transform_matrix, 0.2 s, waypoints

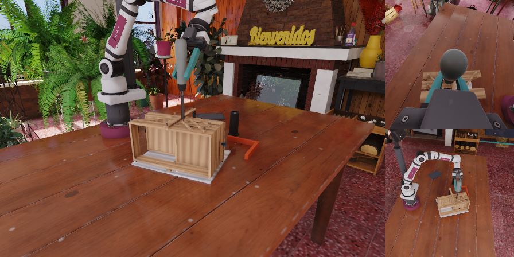R 444 -1 301, 16 -62 -77, -97 -26 0, 29. Camera 954 -446 395, -67 65 -36, 69 72 -1
matrix: 0.197 -0.967 0.165 0.444 -0.745 -0.256 -0.616 -0.001 0.638 -0.001 -0.770 0.301; gripper: 0.029

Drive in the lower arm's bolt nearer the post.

matrix: 0.196 -0.967 0.166 0.444 -0.745 -0.257 -0.616 -0.001 0.638 -0.003 -0.770 0.300; gripper: 0.000
